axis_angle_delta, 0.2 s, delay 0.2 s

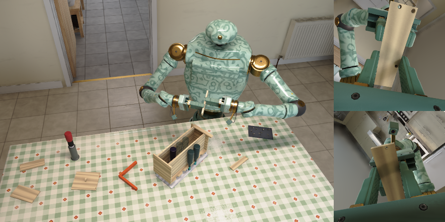R 442 -9 330, 1 100 1, -51 1 -86, 32. L 410 10 349, 0 -100 0, 50 0 86, 32. Base. Camera 1584 136 1318, -71 -21 -67, -29 96 1

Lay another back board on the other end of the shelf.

right position: -0.1 -0.1 0.0; rotation: 0.69 -0.07 0.72 0.2; gripper: 0.0
left position: 0.0 0.0 0.0; rotation: 0.18 -0.52 0.83 0.1; gripper: 0.0
base: 1.2 -4.8 3.7
